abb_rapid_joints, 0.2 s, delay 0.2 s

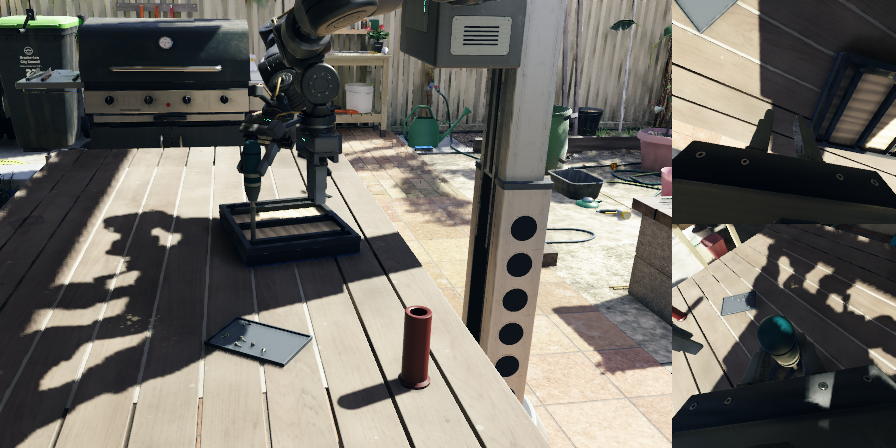R joints 66 8 -101 97 -19 -37 -96, 490 154 199, 38 68 -63, 87 -49 1, 36. L joints 85 44 -113 129 -71 -19 7, 368 281 180, 0 0 -100, 25 -97 0, 28. Torso joints 858. Base. Camera 453 1439 543, -10 -93 -34, -99 10 2
T_ROB_R: MoveAbsJ [65.7,7.8,-101.1,96.9,-19.1,-37.4,-95.7], vmax, fine, tool0;
T_ROB_R: g_MoveTo 36.3;
T_ROB_L: MoveAbsJ [84.9,43.6,-113.3,128.7,-70.7,-19.1,7.0], vmax, fine, tool0;
T_ROB_L: g_MoveTo 28.4;
Set_torso [857.9];
Set_base [0.0,0.0,0.0];

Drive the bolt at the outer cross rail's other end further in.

T_ROB_R: MoveAbsJ [65.7,7.7,-101.0,97.2,-19.0,-38.3,-95.5], vmax, fine, tool0;
T_ROB_R: g_MoveTo 0.4;
T_ROB_L: MoveAbsJ [84.9,43.6,-113.3,128.6,-70.6,-19.1,6.9], vmax, fine, tool0;
